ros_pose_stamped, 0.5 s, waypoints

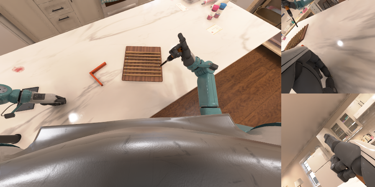R 432 -139 240, -29 95 13, 89 21 41, 0, tips 65 95 79, 22 38 60, 5 35 57. L 324 461 -4, 1 -7 -100, -16 98 -7, 0, tips 18 -36 106, 18 -57 108, 6 -43 74. Base. Head -4 68. Camera 135 -4 549, 37 -3 -93, -7 -100 0
right_pose: {position: {x: 0.4323, y: -0.1393, z: 0.2397}, orientation: {x: -0.271, y: -0.601, z: -0.566, w: 0.494}}
right_gripper: {position: 0.0000}
right_thumb: {thumb_x: 0.0647, thumb_y: 0.0951, thumb_z: 0.0794}
right_index: {index_x: 0.0224, index_y: 0.0380, index_z: 0.0596}
right_middle: {middle_x: 0.0049, middle_y: 0.0354, middle_z: 0.0567}
left_pose: {position: {x: 0.3235, y: 0.4615, z: -0.0042}, orientation: {x: -0.081, y: 0.996, z: -0.033, w: 0.002}}
left_gripper: {position: 0.0000}
left_thumb: {thumb_x: 0.0177, thumb_y: -0.0364, thumb_z: 0.1062}
left_index: {index_x: 0.0185, index_y: -0.0567, index_z: 0.1078}
left_middle: {middle_x: 0.0063, middle_y: -0.0435, middle_z: 0.0740}
base: {forward: 0.0000, left: 0.0000, turn_left: 0.000}
head: {pan: -0.068, tilt: 1.186}

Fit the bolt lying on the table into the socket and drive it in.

right_pose: {position: {x: 0.4324, y: -0.1387, z: 0.2402}, orientation: {x: -0.271, y: -0.603, z: -0.565, w: 0.493}}
right_thumb: {thumb_x: 0.0635, thumb_y: 0.0959, thumb_z: 0.0790}
right_index: {index_x: 0.0227, index_y: 0.0399, index_z: 0.0587}
right_middle: {middle_x: 0.0050, middle_y: 0.0390, middle_z: 0.0550}
left_pose: {position: {x: 0.3233, y: 0.4612, z: -0.0072}, orientation: {x: -0.081, y: 0.996, z: -0.035, w: 0.002}}
left_thumb: {thumb_x: 0.0173, thumb_y: -0.0384, thumb_z: 0.1067}
left_index: {index_x: 0.0195, index_y: -0.0515, index_z: 0.1072}
left_middle: {middle_x: 0.0062, middle_y: -0.0435, middle_z: 0.0746}
base: {forward: -0.0001, left: 0.0002, turn_left: 0.000}
